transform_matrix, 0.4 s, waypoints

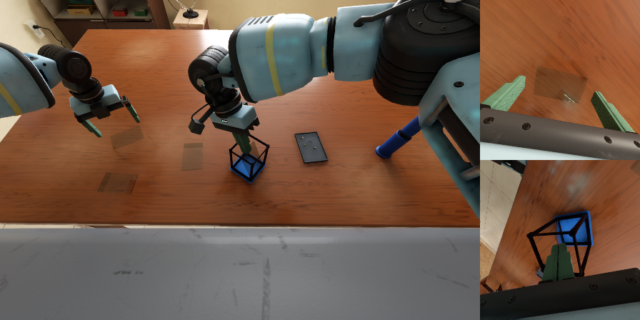R 464 -15 860, -25 -33 -91, 56 72 -41, 0. L 585 391 809, 0 0 -100, 49 -87 0, 110. Base. Head 0 60. Camera 185 0 1281, 50 0 -87, 0 -100 0
right matrix: -0.793 0.557 -0.248 0.464 0.609 0.721 -0.329 -0.015 -0.005 -0.412 -0.911 0.860; gripper: 0.000
left matrix: 0.872 0.490 -0.003 0.585 0.490 -0.872 0.000 0.391 -0.003 -0.001 -1.000 0.809; gripper: 0.110
base: 0.000 0.000 0.000
head: 0.000 1.048

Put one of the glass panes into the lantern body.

right matrix: -0.793 0.556 -0.248 0.464 0.609 0.721 -0.330 -0.016 -0.004 -0.413 -0.911 0.859
head: -0.003 1.045
